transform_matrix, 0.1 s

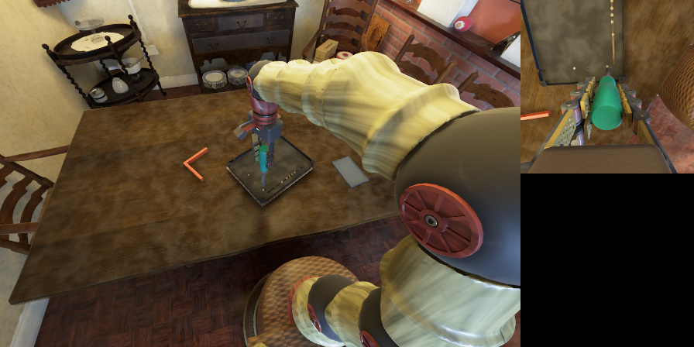R 468 65 997, 1 -1 -100, -90 -44 -1, 34. Base. Camera 45 176 1536, 56 -13 -82, -22 -97 0
matrix: 0.440 -0.898 0.013 0.468 -0.898 -0.440 -0.009 0.065 0.014 -0.008 -1.000 0.997; gripper: 0.034
base: 0.000 0.000 0.000

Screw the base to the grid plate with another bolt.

matrix: 0.440 -0.898 0.010 0.470 -0.898 -0.440 -0.011 0.064 0.014 -0.004 -1.000 0.999; gripper: 0.000
